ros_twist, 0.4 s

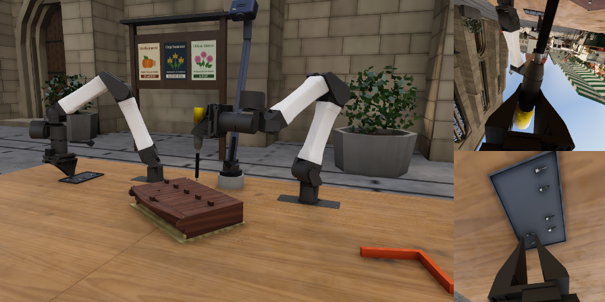R 187 -612 27, 2 -3 -100, 9 100 -3, 21. L 215 -32 230, -11 -99 4, 99 -11 4, 29. Camera 1119 433 368, -91 -37 -19, -38 93 1

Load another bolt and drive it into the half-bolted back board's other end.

right_twist: {linear: {x: 0.000, y: -0.004, z: -0.002}, angular: {x: 0.01, y: 0.01, z: 0.00}}
right_gripper: {position: 0.021}
left_twist: {linear: {x: 0.000, y: 0.000, z: 0.000}, angular: {x: 0.00, y: 0.00, z: 0.00}}
left_gripper: {position: 0.024}
